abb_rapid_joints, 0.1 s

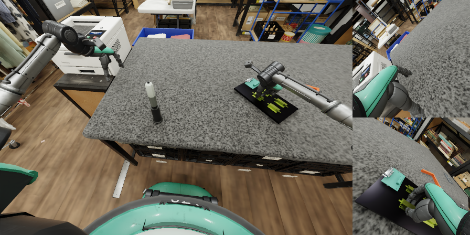R joints 67 45 -69 74 29 -77 87, 630 -372 35, 3 -4 -100, 60 -80 5, 10, tips 15 35 124, 24 59 126, 6 60 125, -10 43 56, -22 42 51. L joints 50 57 -30 92 60 -70 8, 594 348 162, 0 0 -100, -98 18 0, 95, tips 15 9 124, 23 -101 126, 6 -103 125, -10 -40 66, -21 -39 60. Torso joints 231. Base. Camera 135 9 509, 55 7 -83, 10 -99 -1
T_ROB_R: MoveAbsJ [66.7,45.1,-69.2,74.1,29.3,-77.3,87.0], vmax, fine, tool0;
T_ROB_R: g_MoveTo 9.8;
T_ROB_R: Set_thumb [15.0,35.1,124.3];
T_ROB_R: Set_index [24.0,59.5,125.6];
T_ROB_R: Set_middle [6.4,60.3,125.4];
T_ROB_R: Set_ring [-10.4,43.1,55.7];
T_ROB_R: Set_little [-22.0,41.9,50.8];
T_ROB_L: MoveAbsJ [49.9,56.5,-29.8,92.0,60.1,-70.2,8.1], vmax, fine, tool0;
T_ROB_L: g_MoveTo 95.2;
T_ROB_L: Set_thumb [15.0,8.7,124.1];
T_ROB_L: Set_index [23.3,-100.5,126.0];
T_ROB_L: Set_middle [6.2,-102.5,125.2];
T_ROB_L: Set_ring [-9.7,-40.2,66.0];
T_ROB_L: Set_little [-21.4,-39.3,59.6];
Set_torso [230.9];
Set_base [0.0,0.0,0.0];

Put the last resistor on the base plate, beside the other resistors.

T_ROB_R: MoveAbsJ [66.8,45.0,-69.2,73.8,29.2,-77.1,86.8], vmax, fine, tool0;
T_ROB_R: g_MoveTo 10.9;
T_ROB_R: Set_thumb [15.0,34.0,124.4];
T_ROB_R: Set_index [24.0,60.4,125.6];
T_ROB_R: Set_middle [6.9,61.8,125.5];
T_ROB_R: Set_ring [-10.6,43.4,55.5];
T_ROB_R: Set_little [-21.6,41.9,50.7];
T_ROB_L: MoveAbsJ [50.0,56.5,-29.8,92.0,60.0,-70.2,8.1], vmax, fine, tool0;
T_ROB_L: g_MoveTo 95.3;
T_ROB_L: Set_thumb [15.1,8.2,124.4];
T_ROB_L: Set_index [23.4,-101.6,125.9];
T_ROB_L: Set_middle [6.2,-101.7,126.0];
T_ROB_L: Set_ring [-9.8,-40.3,65.7];
T_ROB_L: Set_little [-21.2,-39.3,59.1];
